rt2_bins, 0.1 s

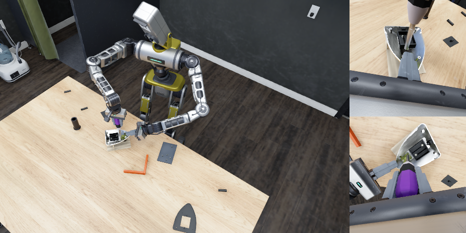R 513 -77 965, -1 1 -100, 17 -98 -1, 32. L 495 -28 865, 23 -85 -47, -97 -26 0, 0. Base. Camera 1345 524 2222, -62 -19 -76, -35 94 5

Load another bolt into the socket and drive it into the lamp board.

0 128 128 126 128 128 128 206 128 127 125 128 128 128 254 128 128 128
